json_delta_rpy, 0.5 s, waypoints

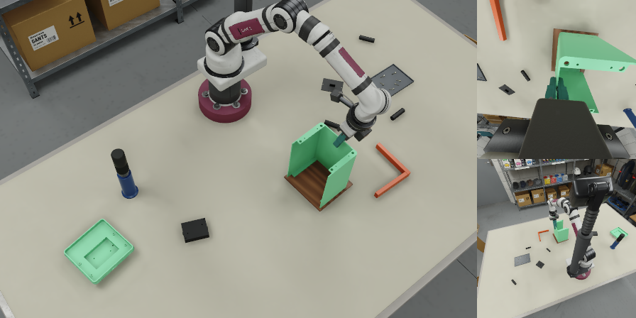R 405 86 927, -26 -1 -97, 5 -100 -1, 2. Camera 899 -643 2135, -43 33 -84, 61 79 0

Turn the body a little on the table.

{"arm": {"position": {"x": -27.8, "y": -15.1, "z": 19.0}, "rotation": {"roll": -0.3, "pitch": -1.1, "yaw": 27.4}, "grip": 0.00}}
